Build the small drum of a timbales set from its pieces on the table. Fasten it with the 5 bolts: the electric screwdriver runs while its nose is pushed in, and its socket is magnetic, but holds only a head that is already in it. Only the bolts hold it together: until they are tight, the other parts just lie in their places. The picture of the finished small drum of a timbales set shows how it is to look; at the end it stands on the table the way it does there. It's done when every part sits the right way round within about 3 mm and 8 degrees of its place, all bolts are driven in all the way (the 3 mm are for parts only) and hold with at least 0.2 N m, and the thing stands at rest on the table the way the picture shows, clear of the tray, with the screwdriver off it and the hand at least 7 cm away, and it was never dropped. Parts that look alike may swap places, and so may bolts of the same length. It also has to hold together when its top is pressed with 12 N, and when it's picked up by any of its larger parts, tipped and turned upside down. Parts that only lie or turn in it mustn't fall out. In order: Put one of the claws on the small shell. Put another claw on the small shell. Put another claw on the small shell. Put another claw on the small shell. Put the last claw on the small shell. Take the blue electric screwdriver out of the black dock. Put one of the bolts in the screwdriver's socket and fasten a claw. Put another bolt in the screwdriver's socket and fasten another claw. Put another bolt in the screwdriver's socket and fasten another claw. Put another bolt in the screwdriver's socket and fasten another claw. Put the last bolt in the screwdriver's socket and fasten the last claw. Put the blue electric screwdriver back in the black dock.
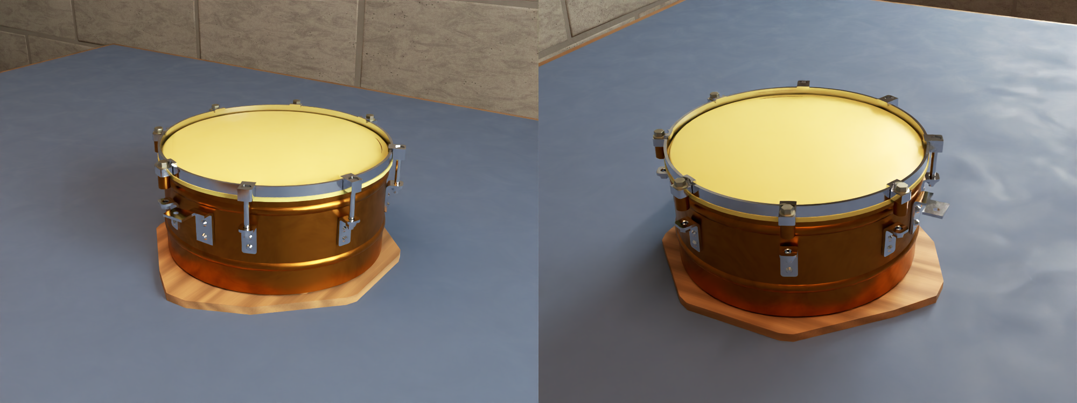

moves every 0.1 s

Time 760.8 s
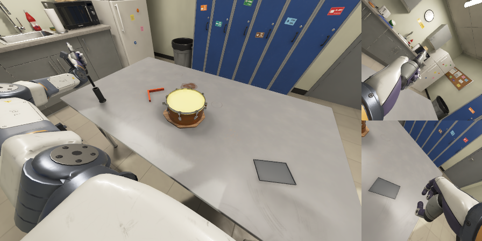C548 R628575278501600501530499595010t518529607i518565607m507543574r490540566l479539560e628550175 L362566446531492595594515471000t565405580i522466565m505468561r489470560l473463569e385553317 E532548

L500519499
L500519500499500500500
L500520500
L500523500
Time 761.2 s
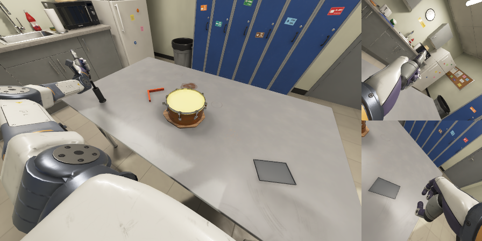C548 R628575278501600501530499595010t518529607i518565607m507543574r490540566l479539560e628550176 L362574446531492595595514471000t565405580i522466565m505468561r489470560l473463569e386556319 E532548

L500525500
L499524501499499500500
L499522500
L500516500
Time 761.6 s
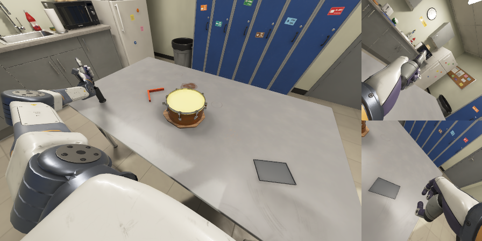C548 R628575278501600501530499595010t518529607i518565607m507543574r490540566l479539560e628550175 L362585446530492595595514471000t565405580i522466565m505468561r489470560l473463569e389561322 E532548

L500507500
L500501500
hold
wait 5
L500501499
